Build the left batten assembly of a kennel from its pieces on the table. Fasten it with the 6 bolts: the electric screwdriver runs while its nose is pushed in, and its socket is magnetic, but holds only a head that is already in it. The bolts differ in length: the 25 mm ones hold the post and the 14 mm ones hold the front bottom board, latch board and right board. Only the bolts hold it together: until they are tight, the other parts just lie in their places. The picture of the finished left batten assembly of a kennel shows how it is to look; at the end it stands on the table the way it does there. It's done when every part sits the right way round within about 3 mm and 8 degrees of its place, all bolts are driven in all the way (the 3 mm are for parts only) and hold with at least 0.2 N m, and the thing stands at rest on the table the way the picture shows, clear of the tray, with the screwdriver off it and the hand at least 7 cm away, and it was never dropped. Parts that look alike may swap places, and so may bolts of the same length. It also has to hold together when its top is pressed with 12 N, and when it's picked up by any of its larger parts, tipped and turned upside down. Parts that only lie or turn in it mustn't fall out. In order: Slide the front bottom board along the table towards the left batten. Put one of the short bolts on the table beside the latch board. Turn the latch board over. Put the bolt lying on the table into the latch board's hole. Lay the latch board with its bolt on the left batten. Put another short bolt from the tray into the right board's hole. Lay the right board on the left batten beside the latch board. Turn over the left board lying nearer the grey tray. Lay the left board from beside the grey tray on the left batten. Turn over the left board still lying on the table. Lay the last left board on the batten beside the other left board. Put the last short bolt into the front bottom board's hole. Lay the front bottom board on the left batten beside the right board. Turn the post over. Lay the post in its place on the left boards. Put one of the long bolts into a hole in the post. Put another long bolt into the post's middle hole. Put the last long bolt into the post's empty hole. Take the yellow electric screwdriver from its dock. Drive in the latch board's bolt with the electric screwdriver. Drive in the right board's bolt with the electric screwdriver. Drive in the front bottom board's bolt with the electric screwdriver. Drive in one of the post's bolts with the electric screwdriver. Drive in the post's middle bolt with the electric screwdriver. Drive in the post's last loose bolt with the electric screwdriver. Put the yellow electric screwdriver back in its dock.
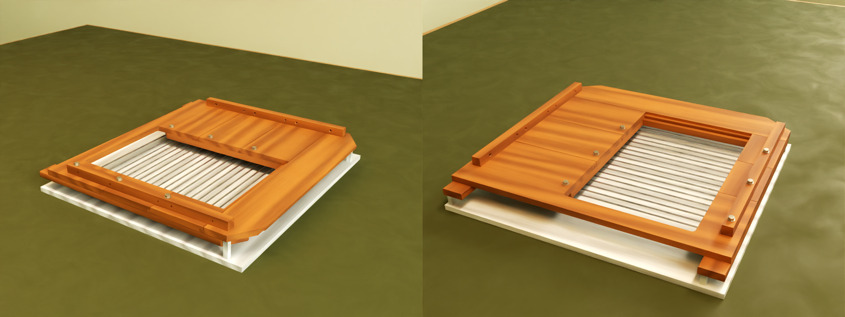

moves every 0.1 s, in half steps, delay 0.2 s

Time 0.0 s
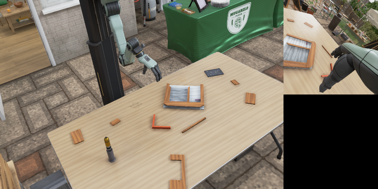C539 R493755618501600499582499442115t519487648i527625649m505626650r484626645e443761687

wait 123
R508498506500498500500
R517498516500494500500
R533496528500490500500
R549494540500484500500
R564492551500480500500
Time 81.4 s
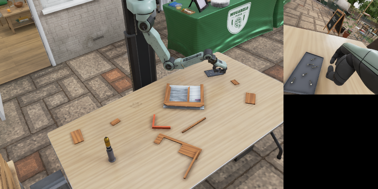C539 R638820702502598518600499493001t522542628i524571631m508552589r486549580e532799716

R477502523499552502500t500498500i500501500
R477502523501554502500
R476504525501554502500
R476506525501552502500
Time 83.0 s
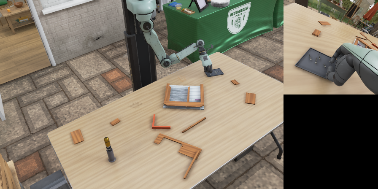C539 R621828719517598503510502401004t522540628i524573631m508552589r486549580e524803736

hold
hold
R500500500
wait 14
R502500499
R508502500
R515504500
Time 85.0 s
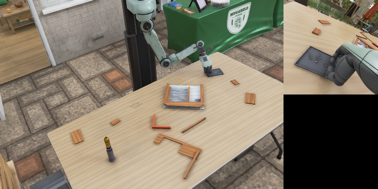C539 R621830719517598504510502401004t522540628i524573631m508552589r486549580e524803736

R521506500
R523508502
R517510501
R511510501
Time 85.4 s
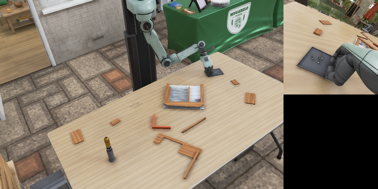C539 R624831719517598504510502401004t522540628i524573631m508552589r486549580e526802736

R504508501502500499500
R500506500
hold
R498504501
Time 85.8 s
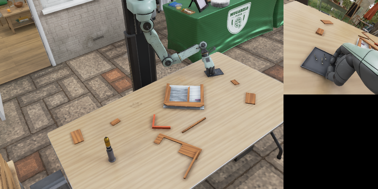C539 R627833719517598504510502401004t522540628i524573631m508552589r486549580e528801736

hold
Ri499501501
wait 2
Ri499502501
hold
Rt500501500i499501501
Rt500504500i500497501
Rt500505501i500496501
Rt500504500i500496500
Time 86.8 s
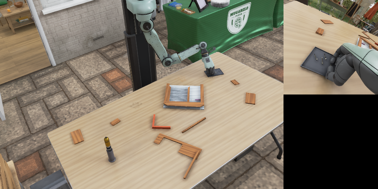C539 R627833719517598504510502401003t522540628i524573630m508552589r486549580e528801736

R500498500t500503500i500495500
Rt500503500i500495500
R500504500t500503500
Rt500504500i500496500
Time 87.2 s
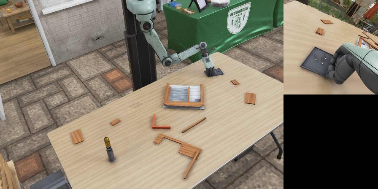C539 R626833719517598504510503401000t522544629i524568630m508552589r486549580e528801736

Rt500504500
Rt500500499i500499499r500500499
Rt500501499i500498499m500500497r500500497
Rr500500496
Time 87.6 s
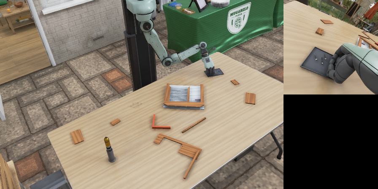C539 R626833719517598504510503401000t522548629i525564631m508552589r486549580e528801736

Rm500500496
Rm500500497r500501498
R501502502t500501500
R501498502i500499500r500500499
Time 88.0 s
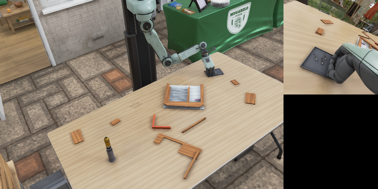C539 R626833719517598504510503401000t522548628i525563630m508552586r486549576e528801736

R498494501
R496486499m500500501
R489480499r500500501
R479476500m500500502r500500502
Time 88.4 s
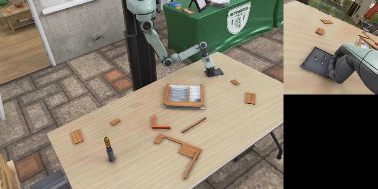C539 R626833719517598504510503401000t522548629i525563631m508552584r486549575e528801736

R473478499
R475482499
R482490497
R493496498
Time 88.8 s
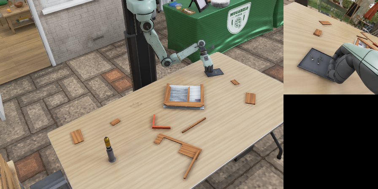C539 R623828719517598504510503401000t522548629i525563631m508552586r486549576e526802736

hold
hold
hold
hold
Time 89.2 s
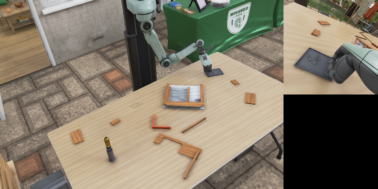C539 R620826719517598504510503401000t522548629i525563631m508552586r486549577e524803736

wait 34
Rt501500500
hold
hold
hold
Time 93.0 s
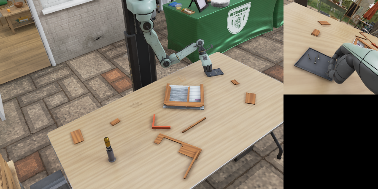C539 R620826719517598504510503401000t522548629i525563631m508552586r486549577e524803736

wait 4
R498498501
R500492500
R500482500
R501468498t499501499
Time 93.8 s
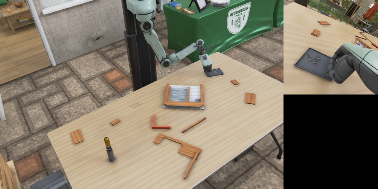C539 R620826719517598504510503401000t523547629i525563631m508552586r486549577e524803736

R502460491
R508456475
R512458455499502502500t500501500
R521466434
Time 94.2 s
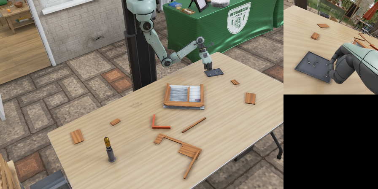C539 R620819717517598504510503401000t522548628i525563631m508552586r486549577e527802736

R527476420
R531482408498500501500
R531484404
R531488404
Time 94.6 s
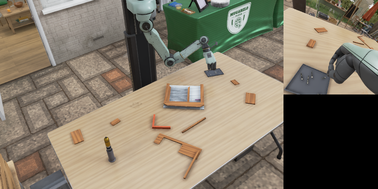C539 R625812704516599504509502400000t522548629i525563631m508552586r486549577e534799731

R531492404498502501500
R531496404
R533500402
R533502402498502499500
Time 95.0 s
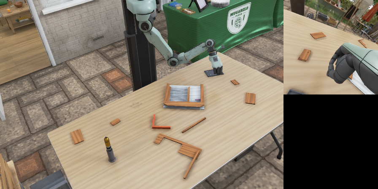C539 R633810680515599503508502400000t522548629i525563631m508552586r486549577e542794723

R531502404496502499500
R533504404
R535506403
R533508404498502499500
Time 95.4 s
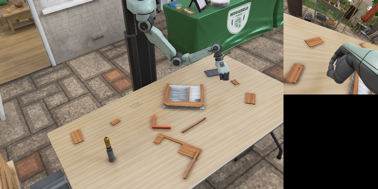C539 R640810661514599502507501400000t522548629i525563631m508552586r486549577e549788713

R532510406
R531514410498500499500
R528516413
R524518423496502499500
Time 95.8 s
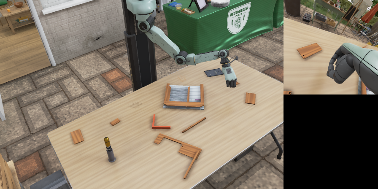C539 R648812637514599501507501400000t522548629i525563631m508552586r486549577e557778702

R523516433
R518512447
R513508463
R507506481
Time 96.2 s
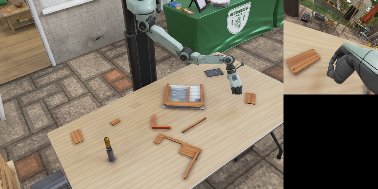C539 R654816621513599500506499400000t522548629i525563631m508552586r486549577e563765692

hold
hold
hold
R500502500
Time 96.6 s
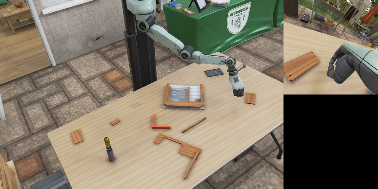C539 R655817617514599500506499400000t522548629i525563631m508552586r486549577e566759688

hold
hold
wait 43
R496496499500492500500
R490492501500482500500
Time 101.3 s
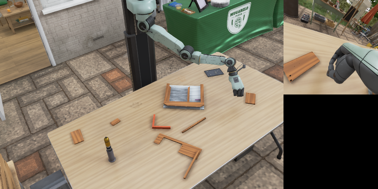C539 R655817617514599500506499400000t522548629i525563631m508552586r486549577e566759689

R482488501501470502500
R473484499500456500500
R468484498498450501500
R469484500498448501500
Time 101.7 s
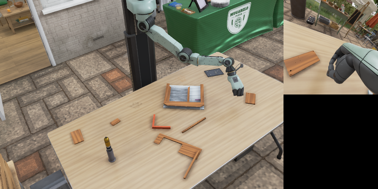C539 R653816617513599501519499402000t522548629i525563631m508552586r486549577e561765689

R469486500500446500500
R468490498500446500500
R473492499500454500500
R479494500502466499500
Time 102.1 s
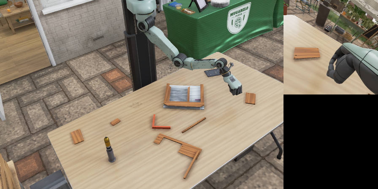C539 R646812618511599504556497417000t522548629i525563631m508552586r486549577e551775686

R488498501502480499500
hold
hold
hold
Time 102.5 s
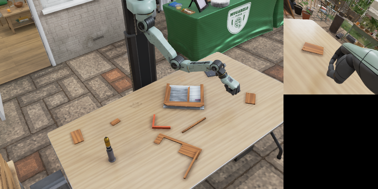C539 R641811618510599507575497434000t522548629i525563631m508552586r486549577e546777683

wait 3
B500500501
R504500505500498500500 B500500505
R512500513 B500500512
R521500523500496500500 B500500520
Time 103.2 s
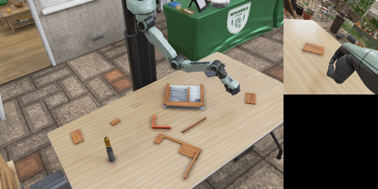C539 R641811618510599507576497435000t522548629i525563631m508552586r486549577e546777683

R526500532500494500500 B500500526
R524500535498494501500 B500500531
R521498531498494501500 B500500537
R519498532500494500500 B500500543
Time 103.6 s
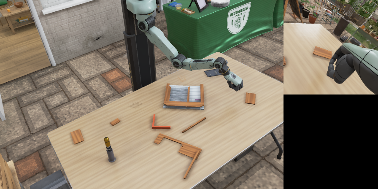C539 R652811632509599508581497442000t522548629i525563631m508552586r486549577e551777689

R517500531 B500500548
R515500531500496500500 B500500552
R512500528500496500500 B500500556
R511500524500496500500 B500500559
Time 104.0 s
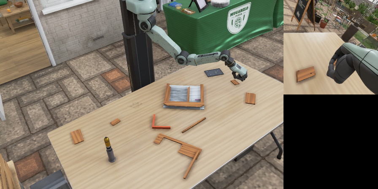C539 R667811658508599509589497455000t522548629i525563631m508552586r486549577e560776701

R508500523500496500500 B500500562
R506498521 B500500565
R503498518499498498500 B500500567
R502500514 B500500567
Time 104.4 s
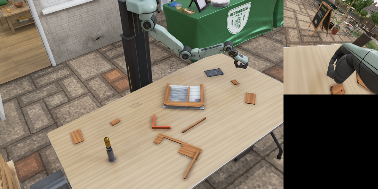C539 R682811698506599510596497474000t522548629i525563631m508552586r486549577e568776719

R501500510502498499500 B500500567
B500500567
B500500566
R499500496 B500500564
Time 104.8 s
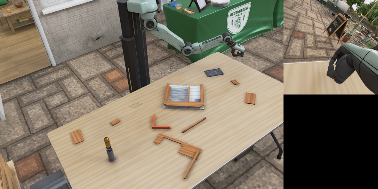C539 R688811745504599511600497496000t522548629i525563631m508552586r486549577e573776739

R500500492 B500500562
R501500487500502500500 B500500559
R501500483 B500500555
R504500478500504500500 B500500551
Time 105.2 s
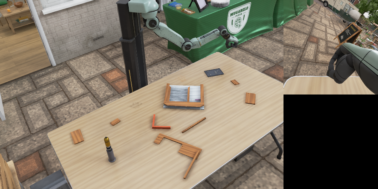C539 R684811791501599513598497519000t522548629i525563631m508552586r486549577e573776757

R506500476 B500500547
R508500475500504500500 B500500542
R509500473500504500500 B500500536
R512498468500504500500 B500500530
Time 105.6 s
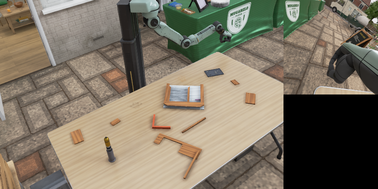C539 R676811819499599512595497532000t522548629i525563631m508552586r486549577e571776770

R513498465500504500500 B500500524
R515500463500506500500 B500500518
R515500463500506500500 B500500512
R514500461500506500500
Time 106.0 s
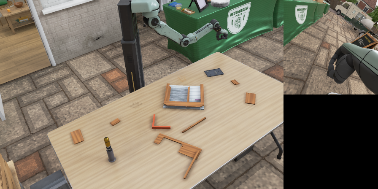C539 R672811831498599512592497538000t522548629i525563631m508552586r486549577e570777776

R515500458500506500500 B501500497
R517500456500506500500 B504500488
R520500451500508500500 B507500480
R519502449500508500500 B509500472
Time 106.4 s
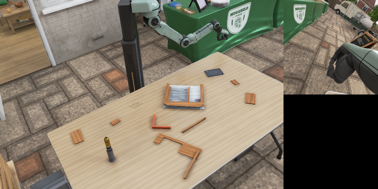C539 R674811826499599512594497535000t522548629i525563631m508552586r486549577e570777774

R515502450500506500500 B511499465
R511498451500506500500 B514499458
R510498454500506500500 B516499453
R508500460500506500500 B518499447
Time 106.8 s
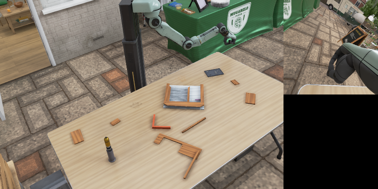C539 R685811803500599512597497524000t522548629i525563631m508552586r486549577e577778761

R504502463500506500500 B519499442
R504500468500504500500 B520499439
R501498475500504500500 B521499437
R498498480 B522499436
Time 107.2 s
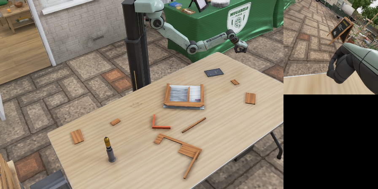C539 R700811753503599512600497502000t522548629i525563631m508552586r486549577e585778740

R498500486500502500500 B522498435
R498500492 B522498435
R499500498 B521499439
R501500510 B519499442
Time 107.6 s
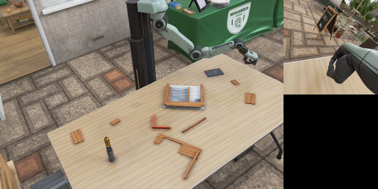C539 R705811703505599511598497479000t522548629i525563631m508552586r486549577e590778716

R505498517500498500500 B518499444
R505498517 B517499448
R508498521500496500500 B515499455
R511500530500494500500 B513499461
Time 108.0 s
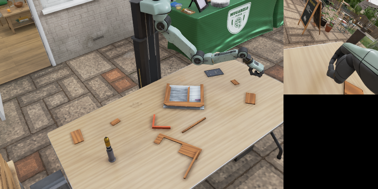C539 R701811662507599510593497462000t522548629i525563631m508552586r486549577e591778695

R515500537500494500500 B511499469
R518500541500494500500 B508499477
R521498544500494500500 B505499484
R521498544500494500500
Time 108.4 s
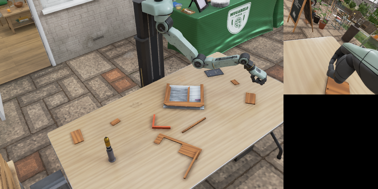C539 R698811640508599510589497454000t522548629i525563631m508552586r486549577e590778683

R521500544498494499500
R518500536498494499500
R511500524500496500500
R505500509
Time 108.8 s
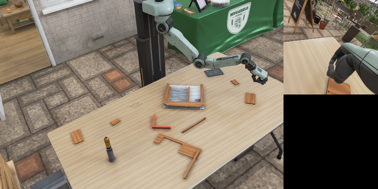C539 R701811644508599509590497456000t522548629i525563631m508552586r486549577e592777683

R501500502
hold
hold
hold
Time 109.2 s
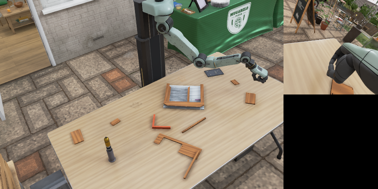C539 R702811647508599509591497458000t522548629i525563631m508552586r486549577e593777685

R500500500
B500500500
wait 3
R499516498
R498538494
R496564493
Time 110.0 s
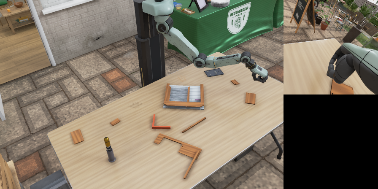C539 R702811647508599509591497458000t522548629i525563631m508552586r486549577e593777685

R497582490502502499500
R498578492
R497560497
R498538499
